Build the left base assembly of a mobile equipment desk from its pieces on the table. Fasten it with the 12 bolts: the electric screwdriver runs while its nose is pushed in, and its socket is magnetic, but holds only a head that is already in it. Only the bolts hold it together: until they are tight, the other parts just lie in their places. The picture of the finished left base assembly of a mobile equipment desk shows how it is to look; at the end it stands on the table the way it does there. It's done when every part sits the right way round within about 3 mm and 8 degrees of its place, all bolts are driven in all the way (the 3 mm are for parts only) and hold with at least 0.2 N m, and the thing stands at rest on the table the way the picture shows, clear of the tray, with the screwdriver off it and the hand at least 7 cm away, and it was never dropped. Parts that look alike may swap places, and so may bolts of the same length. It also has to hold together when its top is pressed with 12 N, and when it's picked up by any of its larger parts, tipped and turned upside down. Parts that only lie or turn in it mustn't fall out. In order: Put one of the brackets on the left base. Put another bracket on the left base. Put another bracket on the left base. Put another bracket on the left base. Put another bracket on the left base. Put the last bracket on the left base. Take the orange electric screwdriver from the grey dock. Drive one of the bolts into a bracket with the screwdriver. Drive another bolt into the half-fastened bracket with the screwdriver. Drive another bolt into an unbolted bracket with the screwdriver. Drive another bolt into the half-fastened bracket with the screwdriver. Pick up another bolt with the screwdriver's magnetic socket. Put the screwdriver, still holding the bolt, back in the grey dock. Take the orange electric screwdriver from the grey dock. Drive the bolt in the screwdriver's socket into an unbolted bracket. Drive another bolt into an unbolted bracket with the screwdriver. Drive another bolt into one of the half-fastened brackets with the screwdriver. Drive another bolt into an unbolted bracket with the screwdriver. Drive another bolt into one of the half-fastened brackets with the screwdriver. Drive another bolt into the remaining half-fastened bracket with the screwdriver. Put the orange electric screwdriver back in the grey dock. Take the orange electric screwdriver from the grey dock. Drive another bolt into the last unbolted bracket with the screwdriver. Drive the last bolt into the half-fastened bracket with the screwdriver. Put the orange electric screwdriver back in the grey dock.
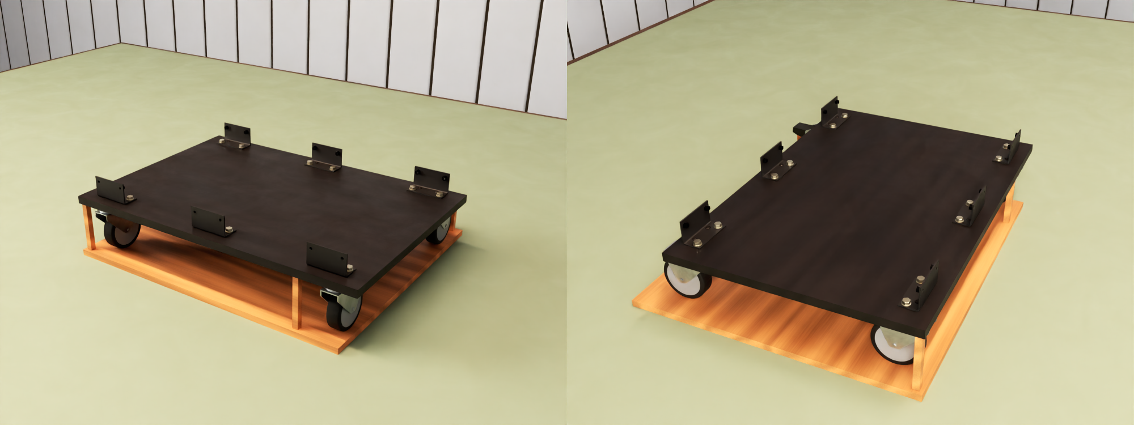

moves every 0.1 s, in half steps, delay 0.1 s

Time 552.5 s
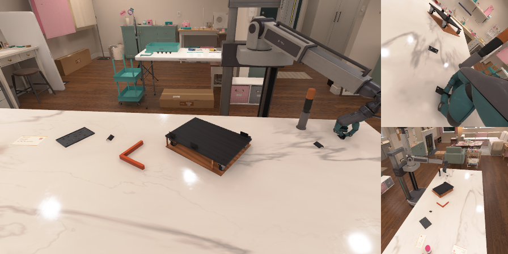C531 R684643460500600499403500525000t517539603i520552602m506536585r492531577l482532570e699585478

Rt501503498i501496498m500498496r500499496
Rt500504499m500498496r500499496l501499496
Rm500498496r500499496l501499496
Rm500499496r500499496l501499496
R498496498m500499496r500499496l501500497
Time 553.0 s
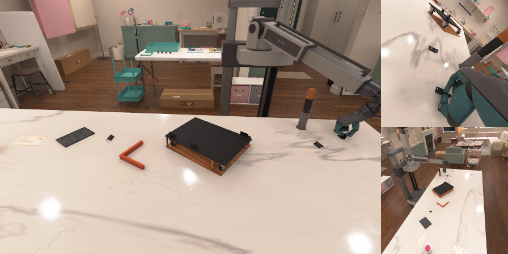C531 R684643460500600499403500525000t517540604i521551602m506533579r492530572l483530563e699585478

R498488498m500499496r500499496
R498476500r500499496l500501499
R498464500m500500497r500500496l500501499
R498454500l500501499
R498448500
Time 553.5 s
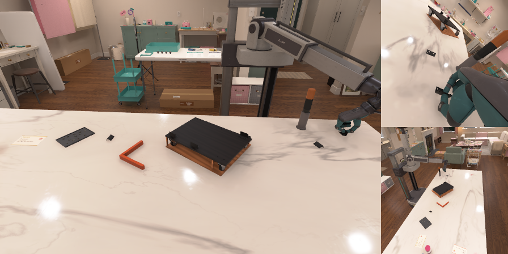C531 R684636461500600499403500525000t517540604i521552602m506532574r492529567l483531560e699581478

R498458500m500501499r500500497
R496474499
R496488499t501504498
hold
hold
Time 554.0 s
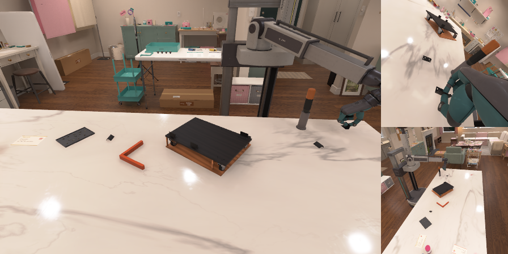C531 R684629461500600499403500525000t517540604i521552602m506533573r492529566l483531559e698573478

hold
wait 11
R495498497
R482494492
R463490484499498496500
R440486473496490491500
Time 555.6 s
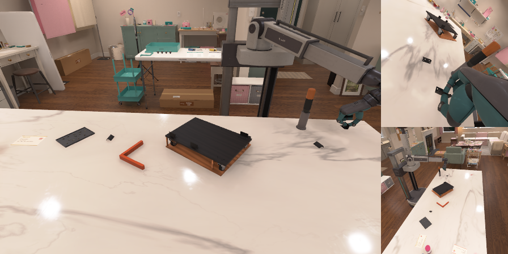C531 R681628460500600499403500525000t518540604i521552602m506533573r492529566l483531559e697572478

R420482465493482489500
R411480469491480490500
R405482472491480490500
R396482476492480494500
R393482479491482496500
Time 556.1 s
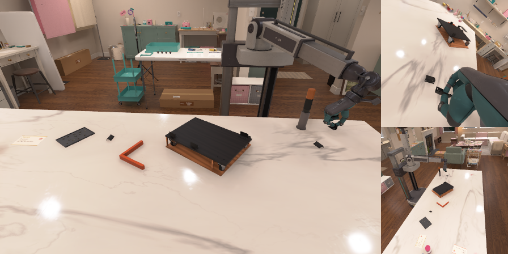C531 R659623451510599494401511508000t518540604i521552602m506533573r492529566l483531559e675566478

R388482485491484498500
R391484490492484500500
R394490495492484502500
R392494496492484502500
R390494492492484502500
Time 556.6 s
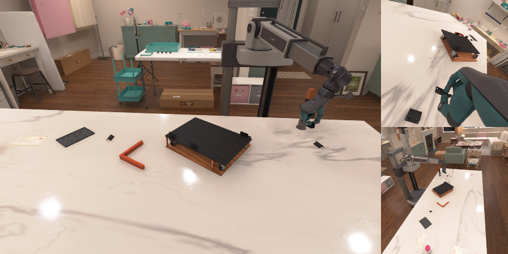C531 R630620448513599489401512492000t518540604i521552602m506533573r492529566l483531559e648562482

R387492491493484504500
R390492492493484506500
R395490497493484506500
R396488501494484508500
R396488503494484510500
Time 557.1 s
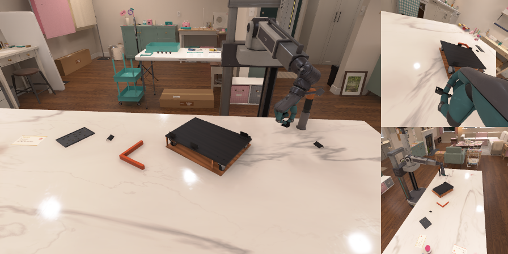C531 R601617446512598485403508476000t518540604i521551602m506533573r492529566l483531559e622561487

R397490505494486510500
R395492508494486510500
R395492509494484512500
R394492510493482514500
R396492511493482516500
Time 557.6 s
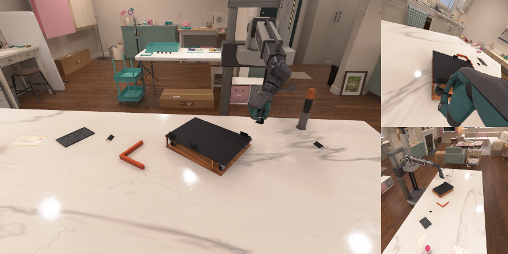C531 R573614448505598482408498461000t518540604i521551602m506533573r492529566l483531559e600561494

R396494513494482518500
R397498517494482520500
R399502523495482524500
R412506526498482525500
R429506529497484523500
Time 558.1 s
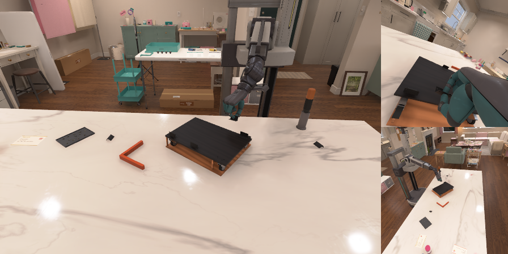C531 R545613453491597477418480446000t518540604i521551602m506533573r492529566l483531559e579564504

R449508526497490515500i500497498
R468512522500494508500
R481510515
R490506510
hold
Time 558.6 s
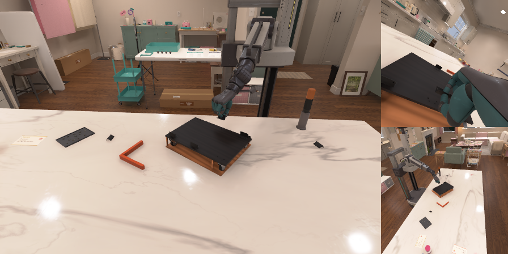C531 R534615459483595476425471441000t518540604i520551602m507533573r492529566l483531559e571569512

hold
R500500498
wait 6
R500502498t501503498i500498499
R499508496m500500501r499501500l500500502
R501518494500498500500t501502498i500499499m500500503r499501501l500500503
R501530494502496502500t501502499m500500504r500501502l500500504
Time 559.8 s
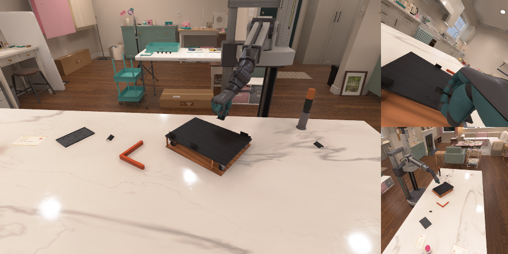C531 R534616459483595476425471441000t518540604i520552602m507533573r492529566l483531559e570569512

R501538494502496502500m500501504r500500503l501500504
R499534496t500501499m500501504r500500503l501500504
R500526498m500501504l500500504
R500514498r500500502
R500508498i500499500m500501502
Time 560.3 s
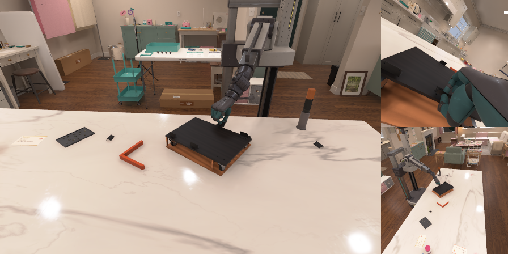C531 R534625458483596476426472439000t518539604i520552602m507534579r492530571l483531564e570576511

R500506498m500501502l500501502
hold
R500502498
R498502498r500501500
R498504498l501500501
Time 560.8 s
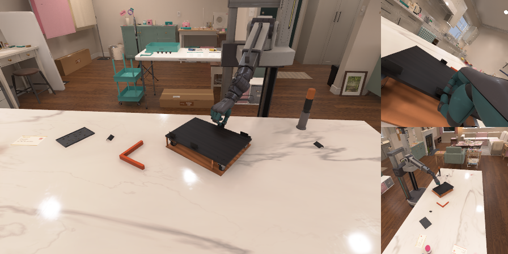C531 R534626458483596476426471439000t518539604i520552603m507535581r492530573l482532566e570577511

R498504498t500501500m500500501
R499502496r499500500
R501500494
R501500494503500497500l500500501
R499500496507500494500
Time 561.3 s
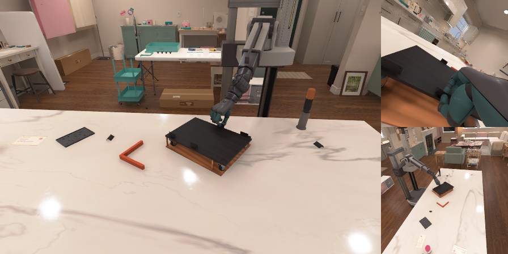C531 R533626457483596476426472439000t517539604i520552603m507534582r491530574l482532566e570578510

R495500497512500491500
R494500499517500486500
R496500499521500483500
R498500498521500483500
R499500496519498483500
